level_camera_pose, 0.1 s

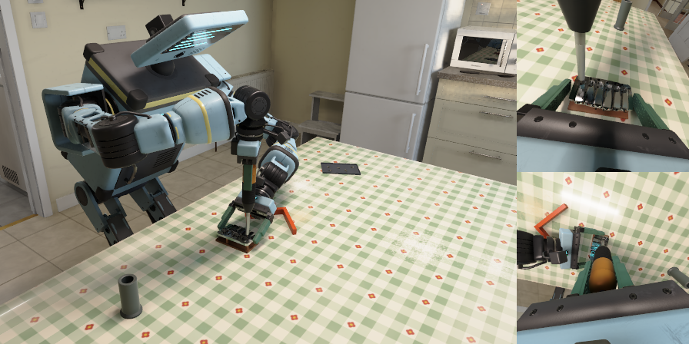R -12 465 962, -1 100 0, -11 0 -99, 34. L -38 637 994, -47 50 -73, -84 0 54, 110. Base. Camera 1429, 1 41 91, 100 -3 0
R497616490499600500489500401034 L491659498453550427416500554110 B500500500

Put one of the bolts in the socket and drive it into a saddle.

R497616490499600500489500401000
